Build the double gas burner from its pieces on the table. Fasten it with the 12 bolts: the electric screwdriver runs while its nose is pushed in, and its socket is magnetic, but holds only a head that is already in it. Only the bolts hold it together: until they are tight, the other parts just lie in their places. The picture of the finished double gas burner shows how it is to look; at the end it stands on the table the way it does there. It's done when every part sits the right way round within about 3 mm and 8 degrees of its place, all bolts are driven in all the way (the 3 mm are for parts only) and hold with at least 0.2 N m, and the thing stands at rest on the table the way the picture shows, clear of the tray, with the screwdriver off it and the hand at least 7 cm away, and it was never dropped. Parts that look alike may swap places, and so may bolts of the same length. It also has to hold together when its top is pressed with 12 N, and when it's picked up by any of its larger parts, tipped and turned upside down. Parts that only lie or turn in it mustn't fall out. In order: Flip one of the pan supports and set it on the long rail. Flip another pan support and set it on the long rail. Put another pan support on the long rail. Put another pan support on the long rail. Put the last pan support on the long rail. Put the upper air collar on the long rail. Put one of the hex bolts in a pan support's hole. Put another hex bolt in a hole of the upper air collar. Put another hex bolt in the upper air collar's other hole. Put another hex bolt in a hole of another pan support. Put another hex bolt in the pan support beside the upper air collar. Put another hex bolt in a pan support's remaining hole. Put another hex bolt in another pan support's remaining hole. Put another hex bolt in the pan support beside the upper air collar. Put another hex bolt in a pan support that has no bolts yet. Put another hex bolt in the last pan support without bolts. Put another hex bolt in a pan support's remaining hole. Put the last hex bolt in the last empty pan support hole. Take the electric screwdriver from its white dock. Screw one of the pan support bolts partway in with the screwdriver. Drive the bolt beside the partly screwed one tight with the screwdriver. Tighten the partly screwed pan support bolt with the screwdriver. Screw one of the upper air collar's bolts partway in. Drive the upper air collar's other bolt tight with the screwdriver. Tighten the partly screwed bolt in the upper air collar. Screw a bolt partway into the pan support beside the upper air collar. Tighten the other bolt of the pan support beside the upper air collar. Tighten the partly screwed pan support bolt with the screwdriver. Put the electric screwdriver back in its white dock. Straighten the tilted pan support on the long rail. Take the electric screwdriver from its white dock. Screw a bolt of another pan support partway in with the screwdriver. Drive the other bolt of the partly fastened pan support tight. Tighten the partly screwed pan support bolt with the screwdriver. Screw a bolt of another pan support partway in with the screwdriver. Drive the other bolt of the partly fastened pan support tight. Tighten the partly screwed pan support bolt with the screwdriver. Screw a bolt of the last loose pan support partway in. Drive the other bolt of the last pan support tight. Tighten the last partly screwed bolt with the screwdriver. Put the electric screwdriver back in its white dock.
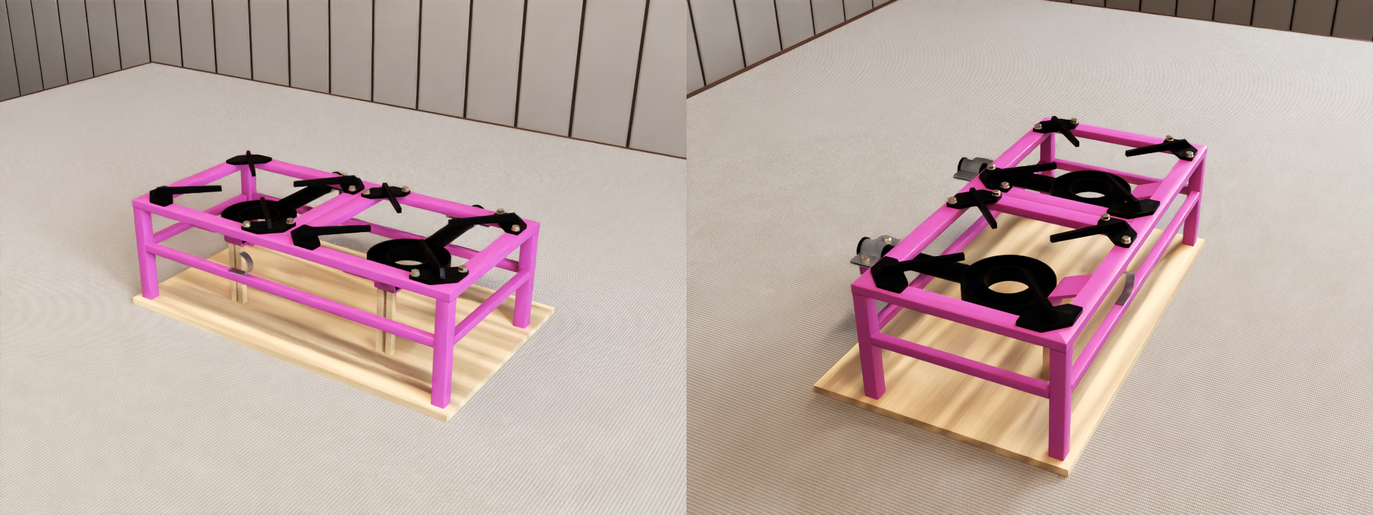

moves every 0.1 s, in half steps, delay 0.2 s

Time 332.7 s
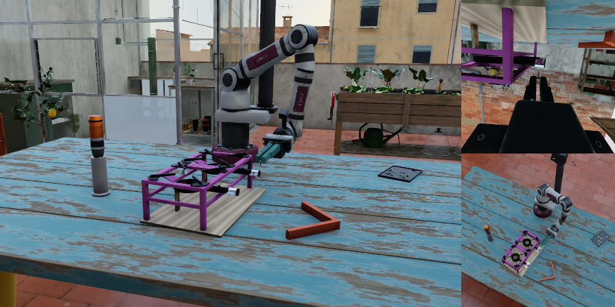C514 R522560499454516413588499453006

R494506487
R495510491501500502500
R497512497
hold
